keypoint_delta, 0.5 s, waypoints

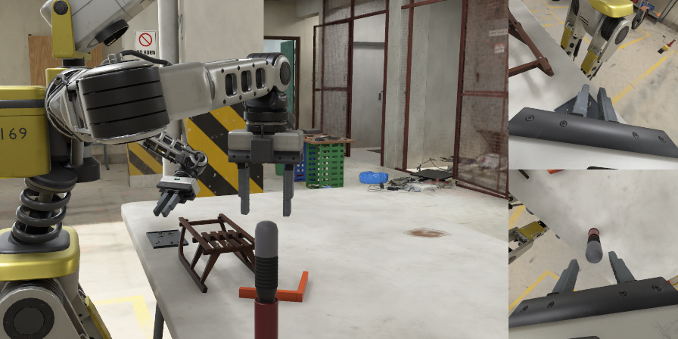R 18 198 841, 0 100 0, 98 0 -19, 56. L -255 355 1462, -38 54 -75, -89 1 46, 17. Base. Camera 447, 0 16 99, 100 0 0

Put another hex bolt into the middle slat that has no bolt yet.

R500500500 L506567507483482501481483496
